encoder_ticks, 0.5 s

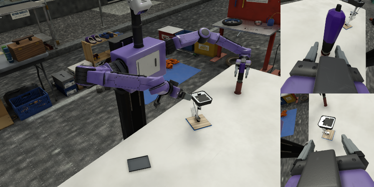R joints 139 54 45 104 2 -66 -53, 490 -123 1070, 0 79 -61, 100 0 0, 93. L joints 115 73 27 54 39 -104 -85, 495 521 898, 35 -85 -40, -92 -38 -1, 58. Torso joints 685. Base. Camera 1079 -856 1700, -65 52 -55, 67 74 -9
3631,2660,2565,3229,2075,1297,1442,93,3353,2884,2354,2667,2488,869,1082,58,685,0,0,2048

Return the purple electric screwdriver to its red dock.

3631,2660,2565,3229,2075,1296,1442,93,3256,2859,2388,2512,2611,700,1150,58,685,0,0,2048
